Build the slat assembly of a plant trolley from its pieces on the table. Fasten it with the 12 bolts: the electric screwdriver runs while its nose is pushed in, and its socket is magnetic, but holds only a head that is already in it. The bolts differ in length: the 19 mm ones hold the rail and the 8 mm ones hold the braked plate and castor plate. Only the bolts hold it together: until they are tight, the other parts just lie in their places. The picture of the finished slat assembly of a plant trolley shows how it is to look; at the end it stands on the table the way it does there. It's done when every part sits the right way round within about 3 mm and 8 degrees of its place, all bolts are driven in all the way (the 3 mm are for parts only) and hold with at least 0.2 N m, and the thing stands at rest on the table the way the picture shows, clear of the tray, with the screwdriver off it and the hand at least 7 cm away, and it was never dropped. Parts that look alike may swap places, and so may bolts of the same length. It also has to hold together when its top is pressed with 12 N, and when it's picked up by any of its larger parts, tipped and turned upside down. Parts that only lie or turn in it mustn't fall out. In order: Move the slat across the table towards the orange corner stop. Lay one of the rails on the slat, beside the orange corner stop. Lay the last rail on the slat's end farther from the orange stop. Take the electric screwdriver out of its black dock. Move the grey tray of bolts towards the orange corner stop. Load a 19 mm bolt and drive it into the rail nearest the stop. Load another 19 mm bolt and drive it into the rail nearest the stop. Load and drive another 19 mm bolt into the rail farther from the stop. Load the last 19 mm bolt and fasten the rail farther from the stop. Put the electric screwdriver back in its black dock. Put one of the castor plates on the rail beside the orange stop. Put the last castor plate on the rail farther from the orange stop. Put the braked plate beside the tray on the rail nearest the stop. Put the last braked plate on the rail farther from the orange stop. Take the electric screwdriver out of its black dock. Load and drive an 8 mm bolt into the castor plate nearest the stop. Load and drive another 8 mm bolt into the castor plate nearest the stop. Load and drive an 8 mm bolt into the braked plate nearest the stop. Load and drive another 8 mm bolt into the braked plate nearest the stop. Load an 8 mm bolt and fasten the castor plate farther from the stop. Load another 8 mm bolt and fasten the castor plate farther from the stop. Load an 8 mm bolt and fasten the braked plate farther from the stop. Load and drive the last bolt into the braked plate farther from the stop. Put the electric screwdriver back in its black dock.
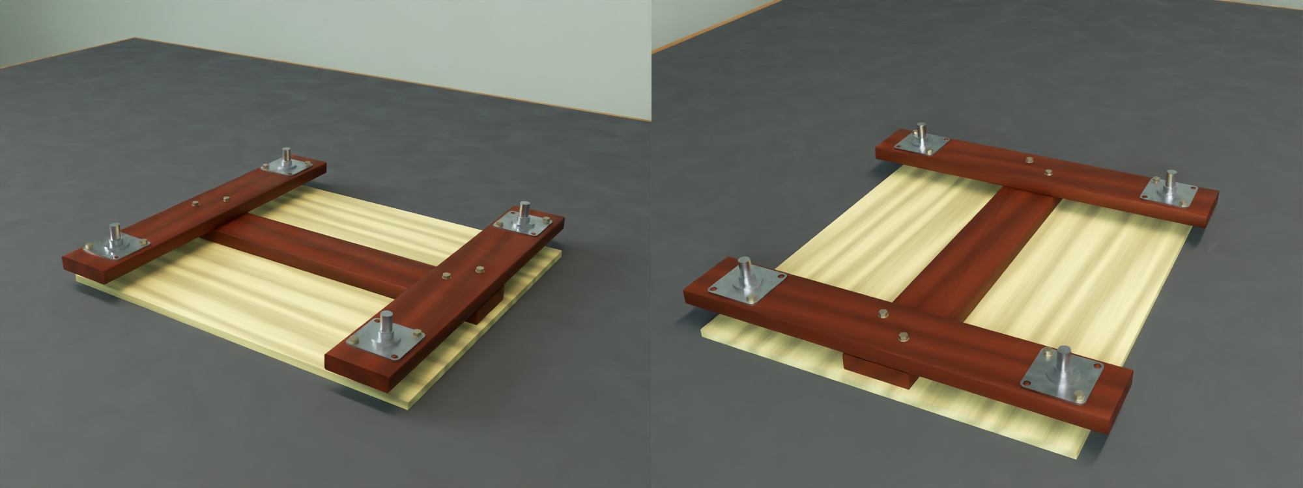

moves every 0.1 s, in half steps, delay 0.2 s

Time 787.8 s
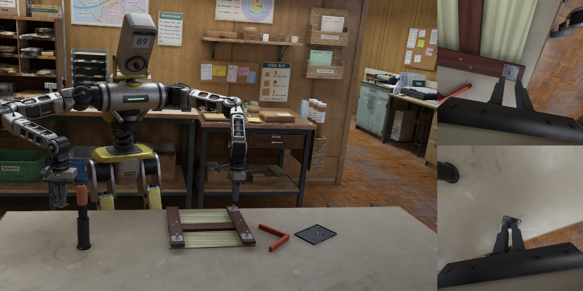C516 R366664604500600500400500506009e302592636 L527668642501600501483500598022e521585708

R583496556500540500500
R586500551500540500500
R592502546501538498500
R597500539501538498500
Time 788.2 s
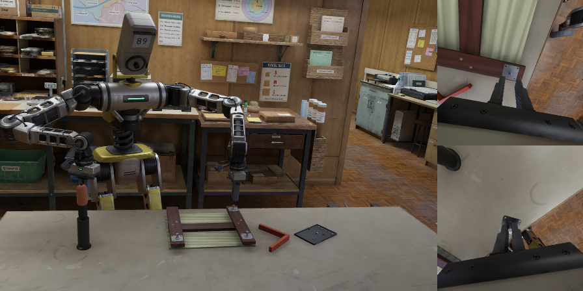C516 R384662617500600500406500535009e311603630 L527668642501600501483500598022e521585708

R597500535500538500500
R595502531500538500500
R592504524498534499500e600540488
R592506517498528499500
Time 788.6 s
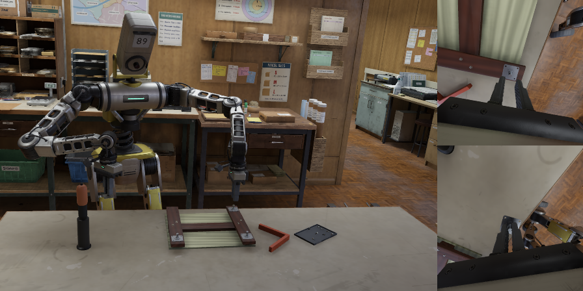C516 R404663625500600501419500559009e330618625 L527668642501600501483500598022e521585708

R595508514500522500500
R596512508500514500500
R596514498
R598514492499504497500
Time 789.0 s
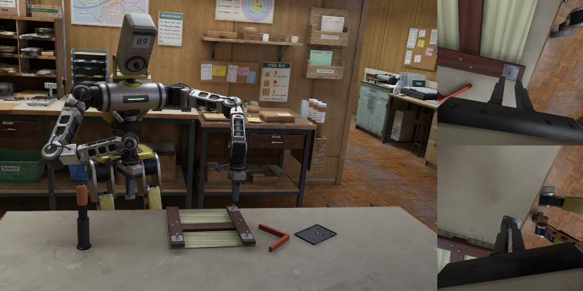C516 R424664629500600501433499574009e352626624 L527668642501600501483500598022e521585708

R597512489499504497500
R589514490
R578514493498502499500e571484510
R557512495
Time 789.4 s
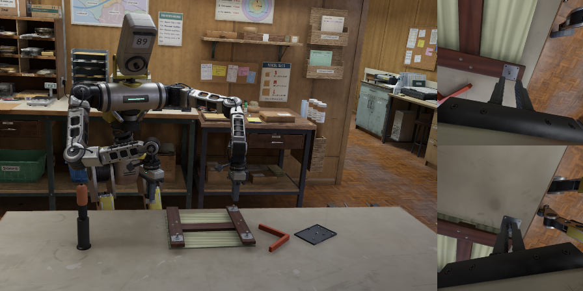C516 R445667627500600500435500576009e372627626 L527668642501600501483500598022e521585708

R539506495
R519504496
hold
hold
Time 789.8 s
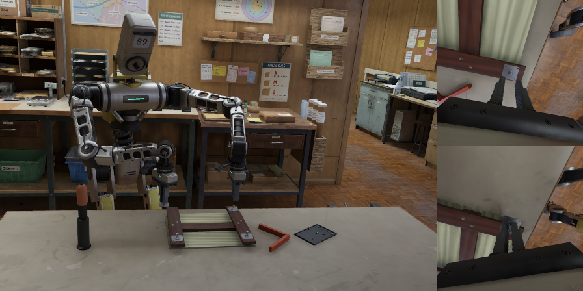C516 R456669627500600500436500577009e384624628 L527668642501600501483500598022e521585708

R500500500500502500500
hold
hold
hold
